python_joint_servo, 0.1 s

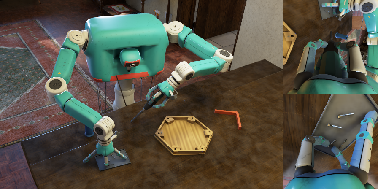R joints 64 38 -68 70 -106 79 -130, 545 -226 9, 1 0 -100, 99 -12 1, 11, tips 0 -13 111, 92 0 112, 0 12 111, -96 0 109. L joints 69 47 -56 107 -82 58 18, 434 22 226, -1 -70 -71, 65 -55 53, 26, tips 0 20 121, 19 0 122, 0 -20 122, -20 0 122. Torso joints 419. Base. Camera 1527 -386 1104, -77 25 -58, 28 96 4
right.servo_j([1.116, 0.663, -1.186, 1.216, -1.848, 1.375, -2.274])
right.gripper.move(0.011)
right.move_thumb(0.000, -0.013, 0.111)
right.move_index(0.092, 0.000, 0.112)
right.move_middle(0.000, 0.012, 0.111)
right.move_ring(-0.096, 0.000, 0.109)
left.servo_j([1.201, 0.817, -0.985, 1.876, -1.437, 1.007, 0.314])
left.gripper.move(0.026)
left.move_thumb(0.000, 0.020, 0.121)
left.move_index(0.019, 0.000, 0.122)
left.move_middle(0.000, -0.020, 0.122)
left.move_ring(-0.020, 0.000, 0.122)
torso.move(0.419)
base.move(0.000, 0.000, 0.000)

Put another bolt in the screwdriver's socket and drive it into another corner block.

right.servo_j([1.113, 0.659, -1.188, 1.211, -1.850, 1.372, -2.270])
right.move_thumb(0.000, -0.012, 0.111)
right.move_index(0.096, 0.000, 0.108)
left.servo_j([1.202, 0.819, -0.984, 1.877, -1.436, 1.008, 0.314])
left.gripper.move(0.011)
left.move_thumb(0.000, -0.008, 0.103)
left.move_index(-0.021, -0.002, 0.088)
left.move_middle(0.000, 0.021, 0.086)
left.move_ring(0.021, -0.002, 0.088)
